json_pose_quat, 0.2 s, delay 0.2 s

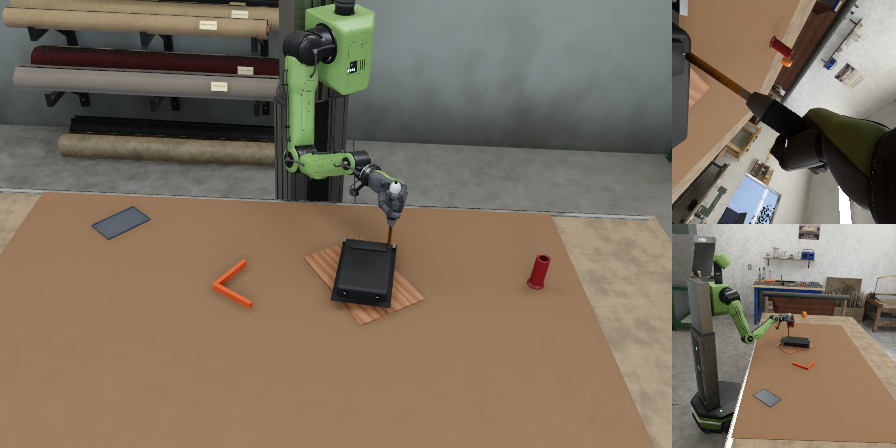R 639 -272 992, 76 -64 -5, 64 76 -4, 0, tips 35 63 103, 20 37 68, 5 37 68, -9 33 62. Base. Camera 1589 -1229 1953, -62 50 -60, 60 80 4
{"arm": {"position": [0.639, -0.272, 0.992], "rotation": [0.641, 0.237, 0.686, -0.248], "gripper": 0.000, "thumb": [0.035, 0.063, 0.103], "index": [0.020, 0.037, 0.068], "middle": [0.005, 0.037, 0.068], "ring": [-0.009, 0.033, 0.062]}, "base": [0.000, 0.000, 0.000]}

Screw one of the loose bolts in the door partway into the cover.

{"arm": {"position": [0.640, -0.275, 0.988], "thumb": [0.034, 0.065, 0.102], "index": [0.020, 0.044, 0.058], "middle": [0.005, 0.046, 0.058], "ring": [-0.010, 0.041, 0.054]}}
